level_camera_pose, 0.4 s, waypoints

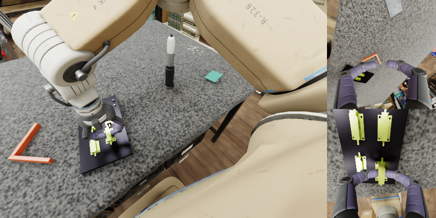R -172 402 204, 0 100 0, 92 0 40, 9, tips 0 -13 130, 0 13 130. L -503 154 -18, -21 94 28, -89 -30 34, 20, tips 0 18 130, 0 -18 131. Base. Head -37 52. Camera 455, 0 79 61, 100 0 0
R457600301500600500592500540009t500500500i500500500 L374539245479594528411470534020t500500500i500500500 B500500500 E500500

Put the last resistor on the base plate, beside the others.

R457605301500600500592500540000t500504499i500494497 L374539245480594528411470534020
